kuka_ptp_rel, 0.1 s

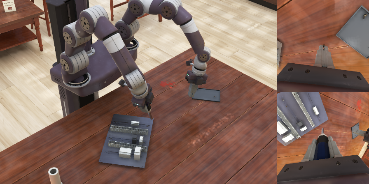R joints 7 16 19 101 30 53 -40, 427 -141 211, -3 41 -91, -21 89 41, 33. L joints 9 28 42 74 19 43 -63, 464 202 70, -6 -24 -97, 63 74 -22, 2. Torso joints 660. Base. Camera 1071 -1062 1218, -46 62 -64, 80 60 1

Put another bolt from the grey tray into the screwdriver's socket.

R: PTP_REL {A1 0.22, A2 -0.44, A3 0.36, A4 0.66, A5 1.60, A6 0.00, A7 -0.64}
R: GRIP(0.4)
L: PTP_REL {A1 -0.43, A2 -0.49, A3 0.00, A4 0.78, A5 0.81, A6 -0.24, A7 3.95}
L: GRIP(0.0)
